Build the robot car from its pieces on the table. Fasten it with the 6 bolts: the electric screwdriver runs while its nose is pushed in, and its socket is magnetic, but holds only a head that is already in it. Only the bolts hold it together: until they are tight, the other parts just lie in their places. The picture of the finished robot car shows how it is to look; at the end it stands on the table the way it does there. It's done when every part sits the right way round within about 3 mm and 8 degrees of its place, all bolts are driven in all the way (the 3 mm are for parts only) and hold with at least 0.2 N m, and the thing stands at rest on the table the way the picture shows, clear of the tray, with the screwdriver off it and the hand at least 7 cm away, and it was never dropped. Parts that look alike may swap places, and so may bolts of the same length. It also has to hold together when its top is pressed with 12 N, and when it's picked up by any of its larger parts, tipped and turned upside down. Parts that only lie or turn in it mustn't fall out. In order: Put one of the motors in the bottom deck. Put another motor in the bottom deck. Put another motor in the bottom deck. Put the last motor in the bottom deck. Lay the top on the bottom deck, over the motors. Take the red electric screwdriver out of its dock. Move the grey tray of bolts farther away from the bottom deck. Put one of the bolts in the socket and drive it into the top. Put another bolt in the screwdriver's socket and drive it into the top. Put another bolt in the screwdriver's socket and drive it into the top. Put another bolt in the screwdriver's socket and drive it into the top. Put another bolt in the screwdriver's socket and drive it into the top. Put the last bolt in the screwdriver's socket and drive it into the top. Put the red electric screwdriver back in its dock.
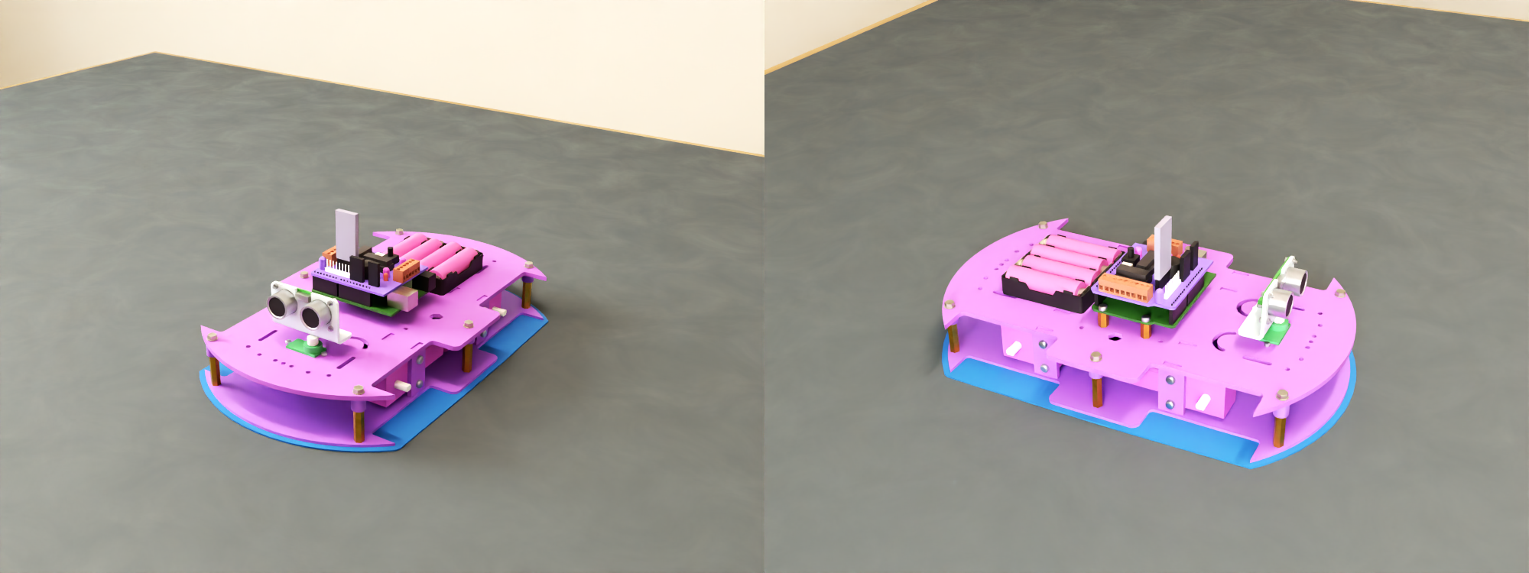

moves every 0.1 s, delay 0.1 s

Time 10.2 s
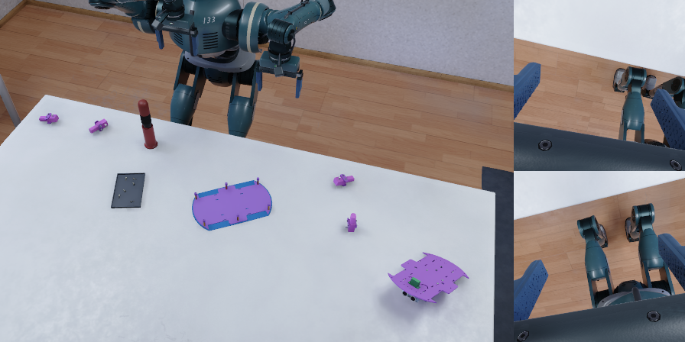C548 R439757624500600494404502528110e375726657 L520762578503600500404503528110e554727642

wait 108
R501500500
R503501501501502498500
R507502503502504495500
R510503505504506493500e496500501
R513503506506508491500
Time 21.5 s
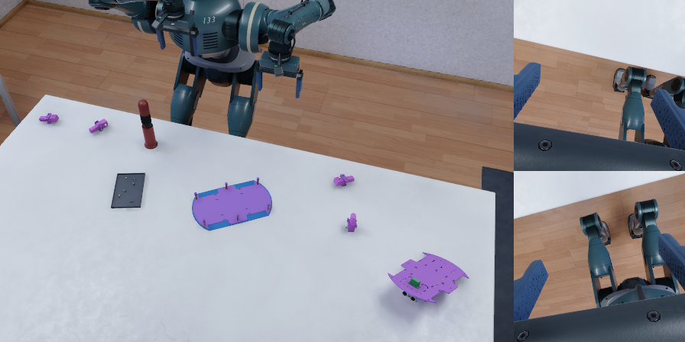C548 R440758625503600495405504531110e375727656 L520762578503600500404503528110e554727642

R517502507507510488500e495500502
R520501508509513486500e494500503
R523498509512516484500e493500503
R526495510515519483500
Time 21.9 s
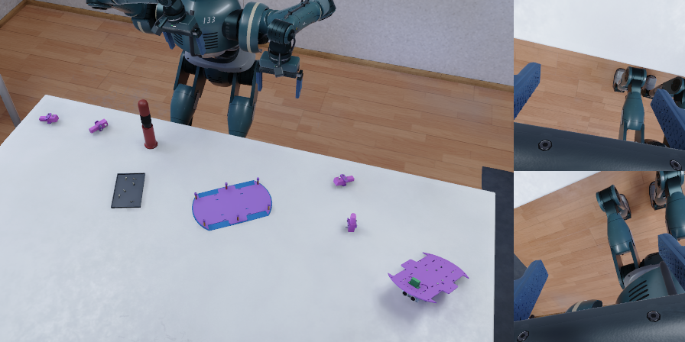C548 R448758628519598504412516545110e373727657 L520762578503600500404503528110e554727642

R528492510518522482500e491503502
R529487509521525480500e490501504
R529482505525527480500e488502504
R528476500529529479500e488503502
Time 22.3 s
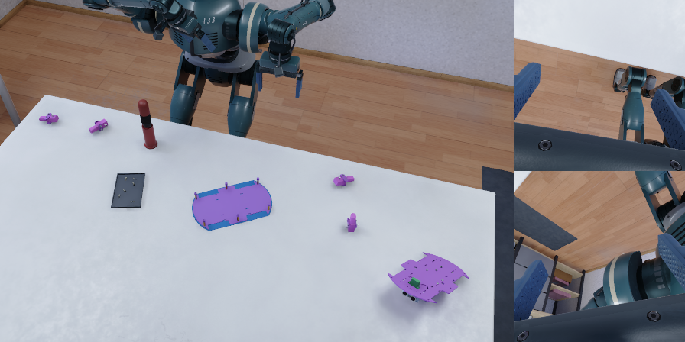C548 R459755631548586517437521575110e370728658 L520762578503600500404503528110e554727642

R527471494533532479500e487504503
R523467486538534479500e487504504
R517464477543535478500e486505504
R509464466547536478500e485505504
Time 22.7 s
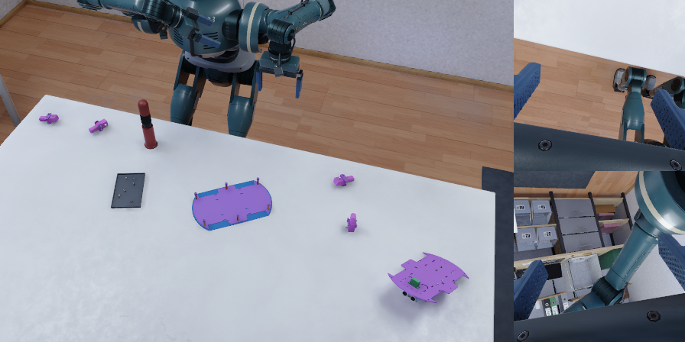C548 R470742628579557521480491598110e365729659 L520762578503600500404503528110e554727642

R500466455551537477500e485505505
R490472445554537477500
R479481437557536476500e486506505
R468493432559536474500
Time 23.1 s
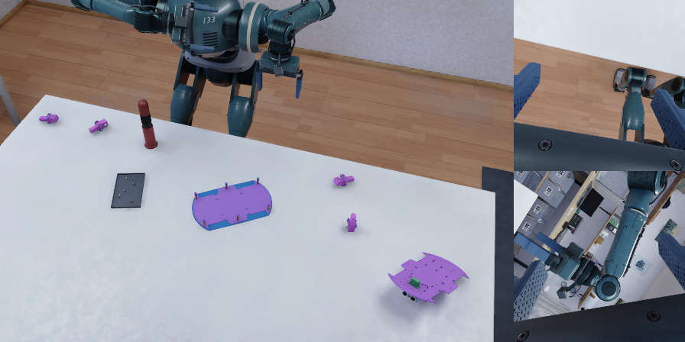C548 R470729608599517499514427567110e359731661 L520762578503600500404503528110e554727642

R457507430561536473500
R447523432562536471500
R439539438562537470500
R434554450561538470500
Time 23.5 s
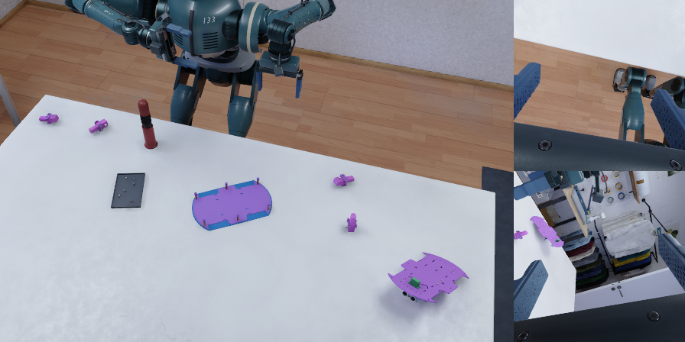C548 R451733580588499453489402481110e353734663 L520762578503600500404503528110e554727642

R432566464560539470500e488503508
R428570477555539473500
R420565487546539478500
R415556497538539484500
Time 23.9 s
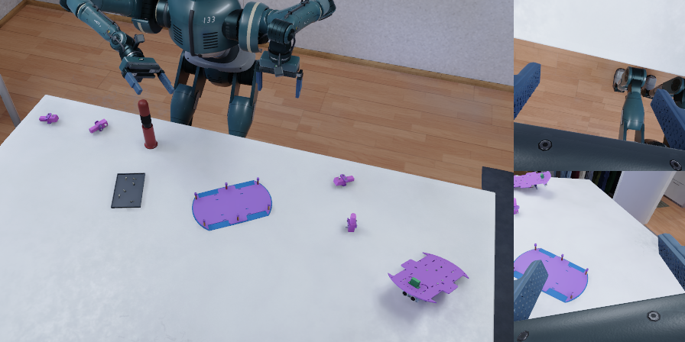C548 R423760565555524420430460440110e348735667 L520762578503600500404503528110e554727642

R417552508534538487500
R423550518532536489500e483511513
R431547528531534490500
R440544535529531490500
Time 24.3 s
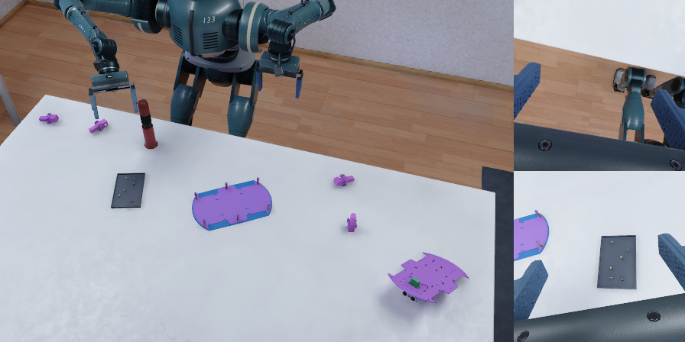C548 R389782569518559421402503479110e340740673 L520762578503600500404503528110e554727642

R449539541527529491500
R457535544526527492500
R465529544525524494500e490509509
R471524543523522495500
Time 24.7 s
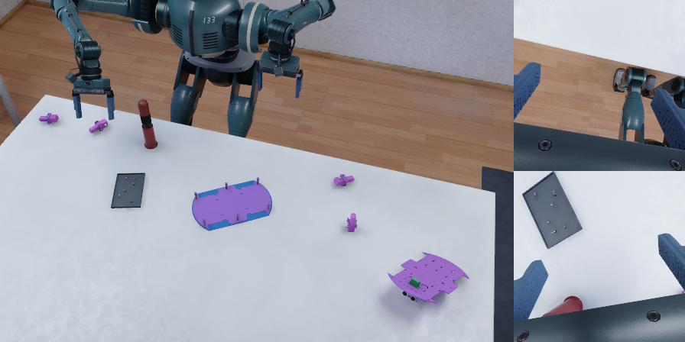C548 R368799587500585447405516527110e334743679 L519762578503600500404503528110e554727642

R476519540520519495500
R481514537518516496500
R486510533516513497500
R489508528513511498500
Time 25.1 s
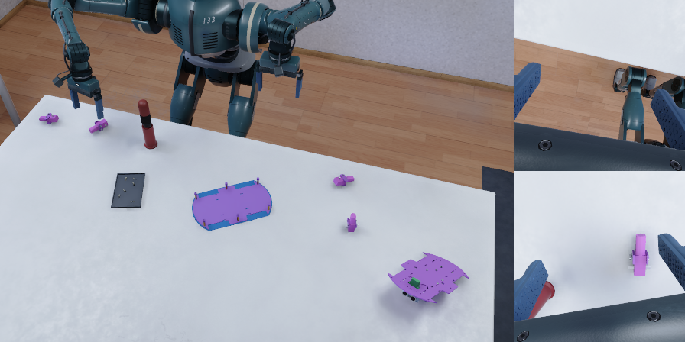C548 R358807604496597476418511557110e331747683 L519762578503600500404503528110e554727642

R492506523511509498500e496506504
R494504517508507499500
R496502511506504499500
R498501505
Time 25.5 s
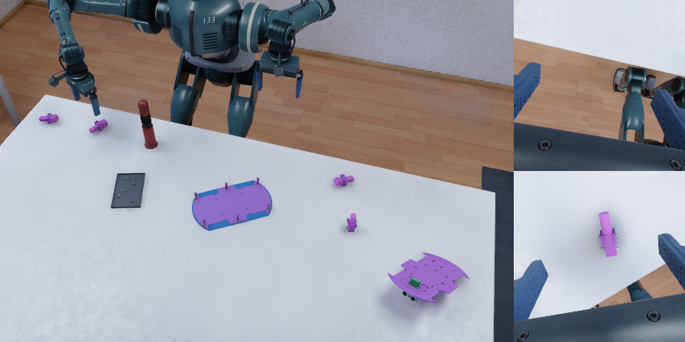C548 R355810614497600492427503569110e329749685 L520762578503600500404503528110e554727642

R500501502501501500500
hold
R500500500500500500500
hold
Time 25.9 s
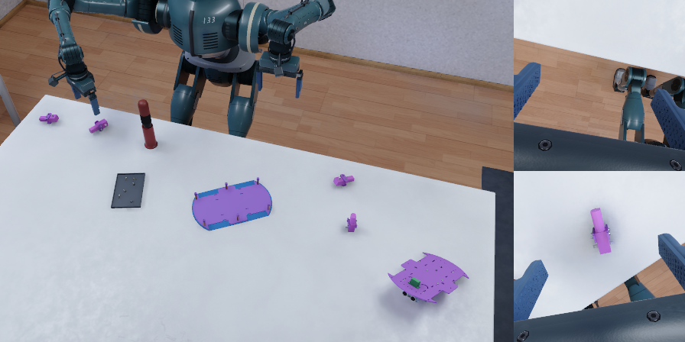C548 R354810616497600495429502570110e329749685 L520762578503600500404503528110e554727642

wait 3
R500506499500500500460
R500518499500500500460
R499528499500500500460
R499532500500500500460
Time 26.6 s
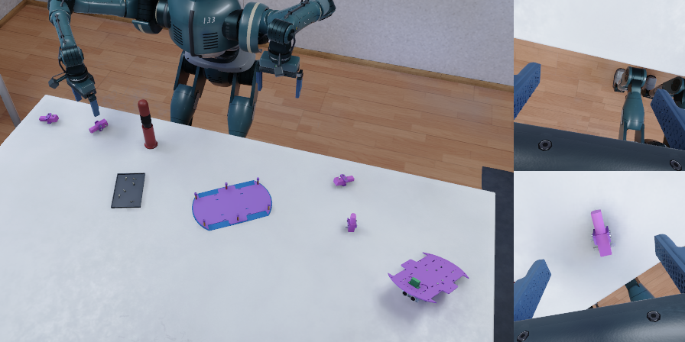C548 R354815615497600495429501570095e328751684 L520762578503600500404503528110e554727642

R500529500500499500460
R501521501500499500465
R501512500
hold
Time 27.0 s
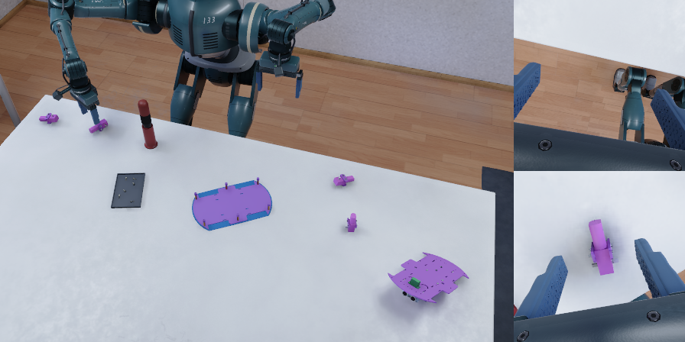C548 R354825615497600496428501569063e328755683 L519762578503600500404503528110e554727642

R500501500
hold
hold
hold
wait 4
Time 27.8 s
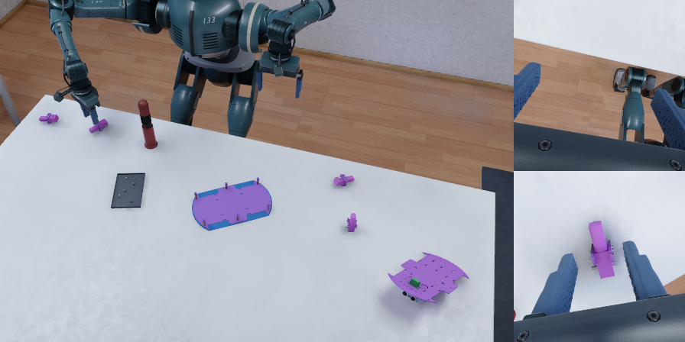C548 R354826615497600495428501569046e327755683 L520762578503600500404503528110e554727642

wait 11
R500505500500500500486
R499516500
R499524500500500499500e500506496
R500524499
R501520499
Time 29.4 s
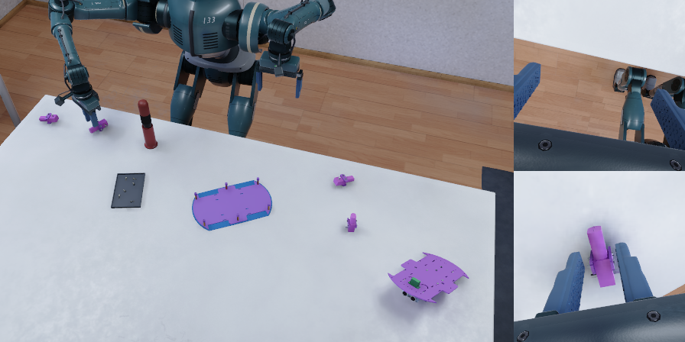C548 R354833615498600495428502570032e328758681 L519762578503600500404503528110e554727642

R500516500
R500511500
R500505500
hold
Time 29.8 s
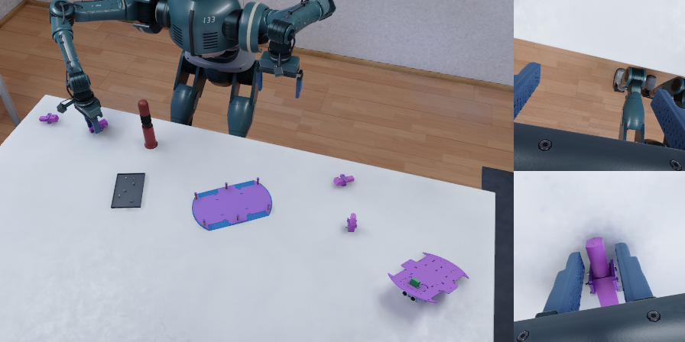C548 R354839615498600495428502569032e328760680 L520762578503600500404503528110e554727642

hold
R500500500500500500468
hold
hold
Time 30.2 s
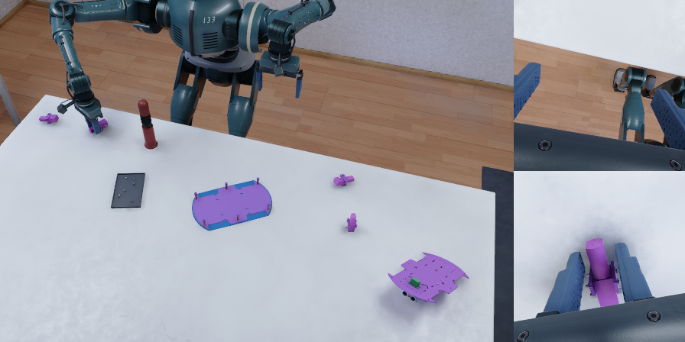C548 R354839615498600495428502569027e328760680 L520762578503600500404503528110e554727642

hold
hold
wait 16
R500496500
R500485500
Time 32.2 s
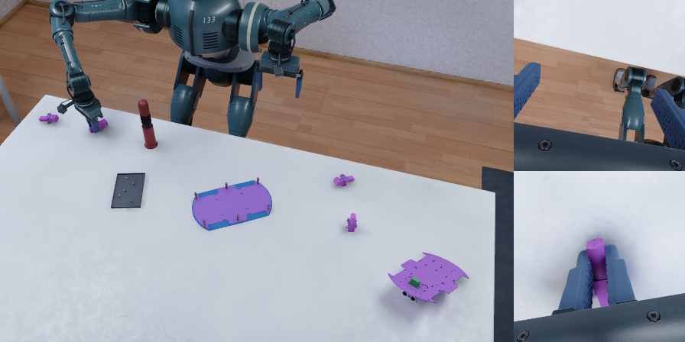C548 R354839615498600495428502569013e328760680 L520762578503600500404503528110e554727642

R500472499
R500460500
R501453500e502481506
R501450500
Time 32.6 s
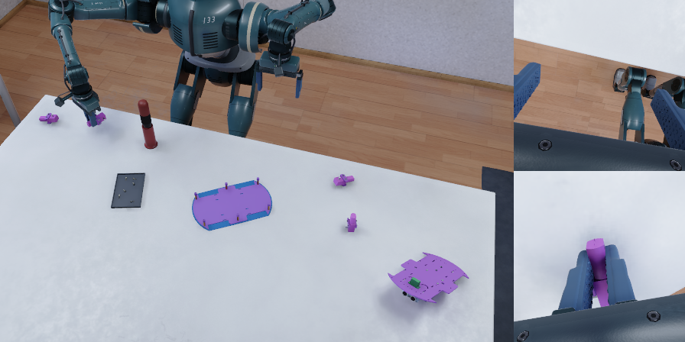C548 R354828615498600495428502569013e327756682 L520762578503600500404503528110e554727642

R501450500
R499451500
R498451500e506481503
R499451500
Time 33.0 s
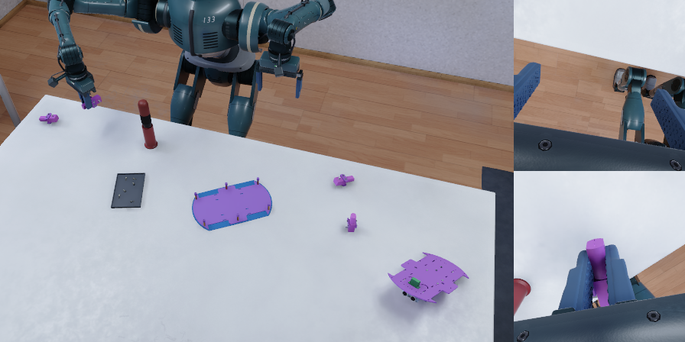C548 R354807615498600495428502569013e328749685 L520762578503600500404503528110e554727642

R500454500
R500462499
R500471499
R500481500
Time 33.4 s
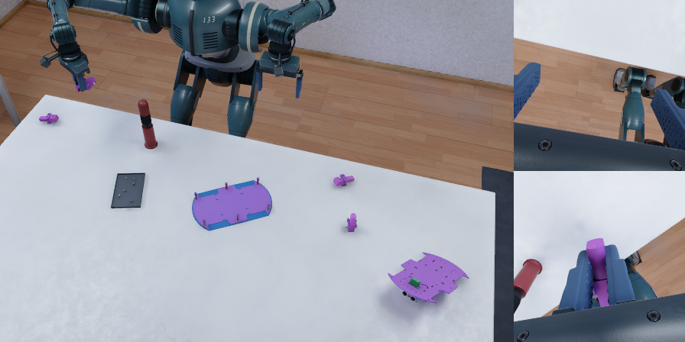C548 R354788615498600495428502569013e331742685 L520762578503600500404503528110e554727642

R500488500
hold
hold
hold
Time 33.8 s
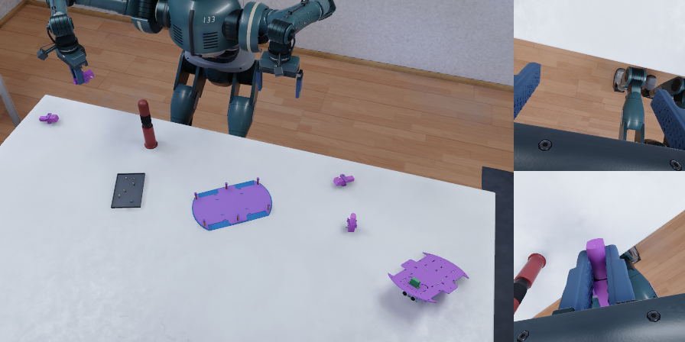C548 R354782615498600495428502569013e332740685 L520762578503600500404503528110e554727642

hold
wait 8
B500501500
B502504500
B504508500
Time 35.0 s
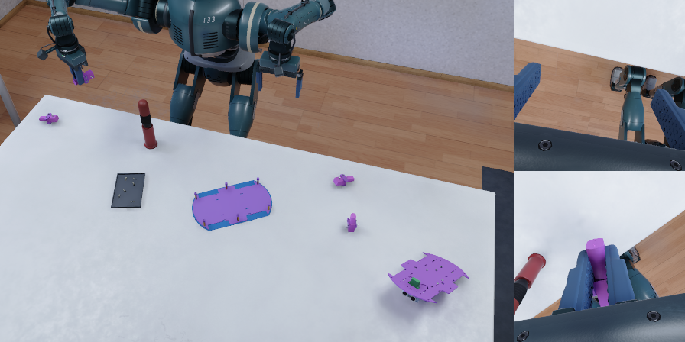C548 R354783615498600495428502569013e332740685 L520762578503600500404503528110e554727642

B506514500
B508519500
B509523500
B511526500
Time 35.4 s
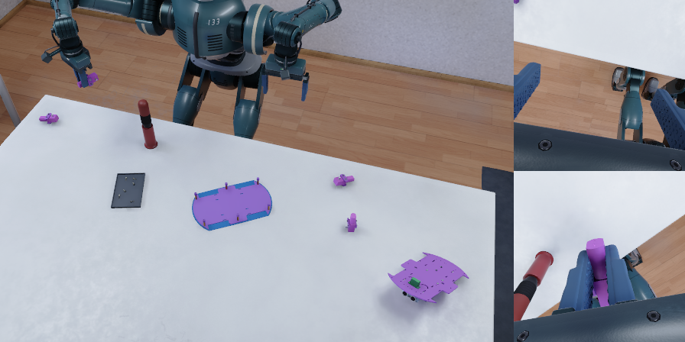C548 R361782609498600495428502569013e339740679 L526762572503600500404503528110e560727636

B513530500
B514533500
B515535501
B516537501
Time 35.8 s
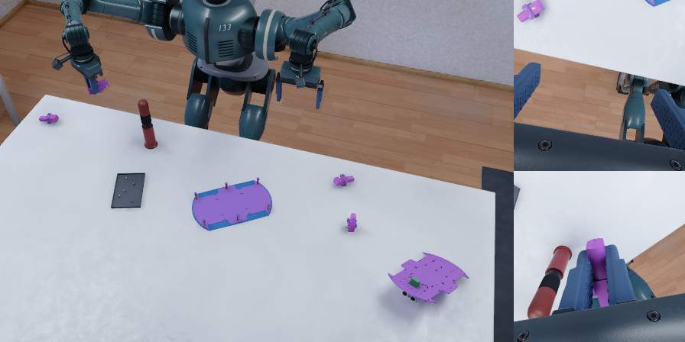C548 R370783601498600495428502569013e347740672 L536762564503600500404503528110e568727630

B516538500
B516538500
B516538500
B516537500
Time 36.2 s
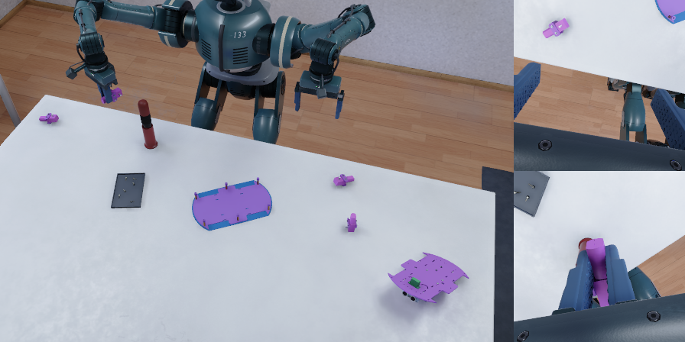C548 R384782590498600495428502569013e360740661 L549762553503600500404503528110e582727619

B515536500
B514533500
B513531500
B512528500
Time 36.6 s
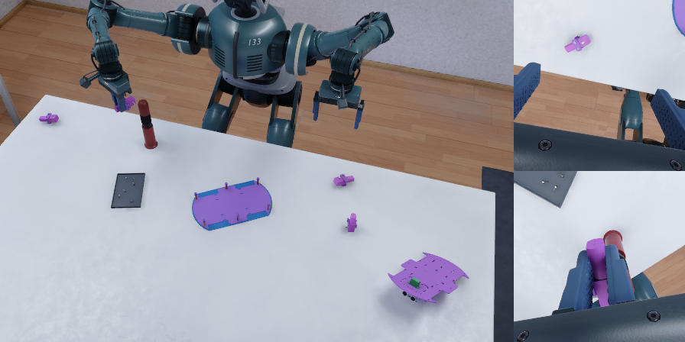C548 R396782579498600495428502569013e373740650 L562762542503600500404503528110e594727608

B510524501
B508519501
B507515500
B505511500
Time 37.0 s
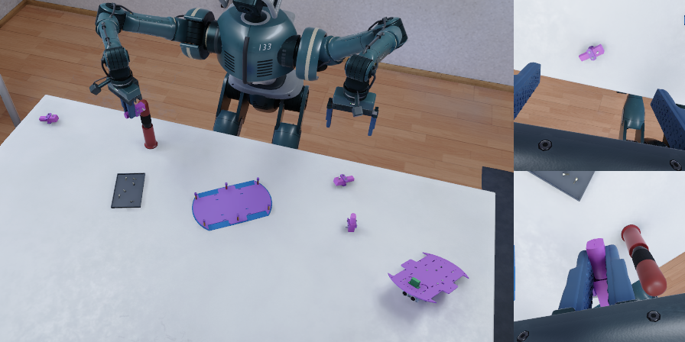C548 R404782572498600495428502569013e382740643 L570762536503600500404503528110e603727601

B502506500
hold
hold
hold
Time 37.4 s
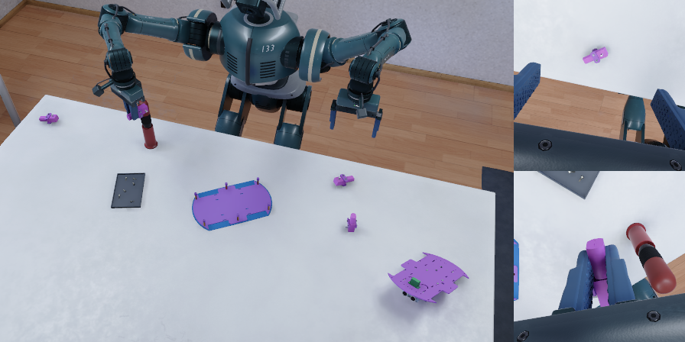C548 R406782571498600495428502569013e384740641 L572762534503600500404503528110e606727599

hold
hold
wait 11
R503501499
R513506495500502500500
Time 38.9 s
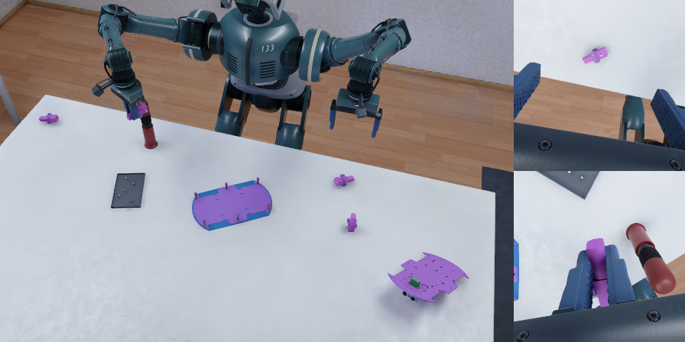C548 R406782571498600495428502569013e384740641 L572762534503600500404503528110e606727599

R524512491500504499500
R535517487501506499500
R541520485501507499500
R544522484501508499500e518498475
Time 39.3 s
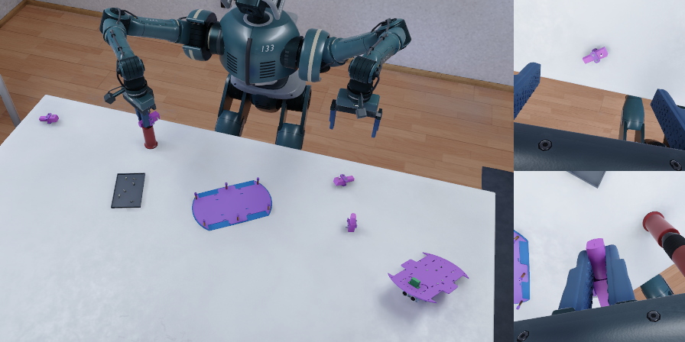C548 R417788567499600496433502574013e387740636 L572762534503600500404503528110e606727599

R545523484500508498500
R545522484500508498500
R545521484500507499500
R545521484501507499500e526503472
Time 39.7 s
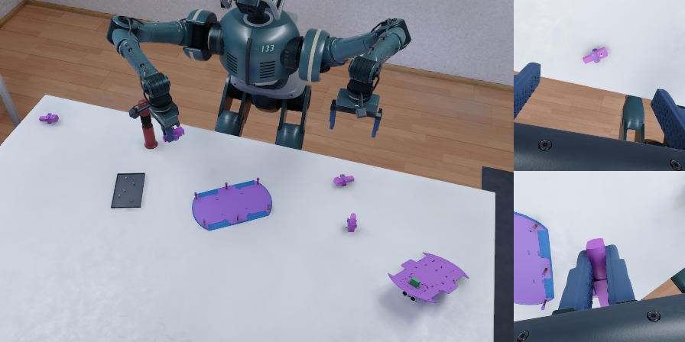C548 R439799559500600497443502582013e397741621 L572762534503600500404503528110e606727599

R545521483501508498500
R545523483500508498500
R546524484500508499500
R547523485500507499500e535509476
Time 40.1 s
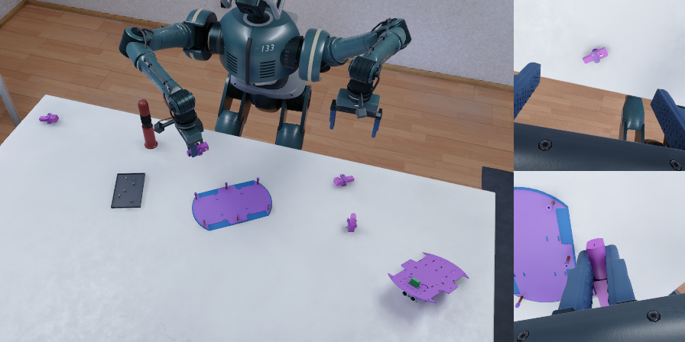C548 R458808551501600499453502588013e410745609 L572762534503600500404503528110e606727599

R546521485500507499500
R545521485500508499500
R542520486500507498500
R536518488500506498500
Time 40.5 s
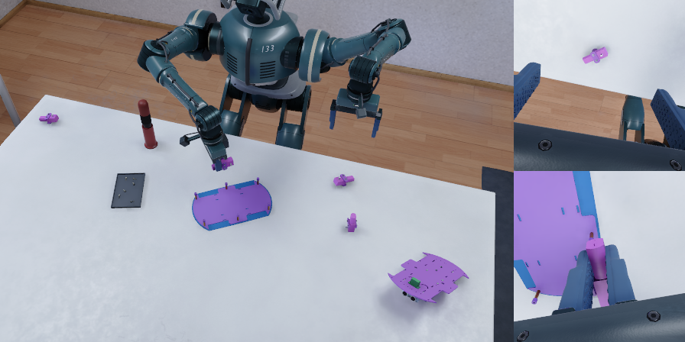C548 R475816545502600499461501592013e421748602 L572762534503600500404503528110e606727599

R529514490500505499500e527510490
R521510493500504500500
R513506495
hold
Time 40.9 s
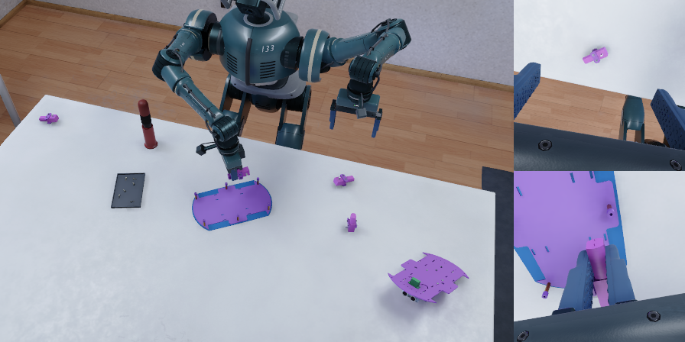C548 R486822541503600500468501595013e433753597 L572762534503600500404503528110e606727599

R501501499
R500500500500500499500
hold
hold
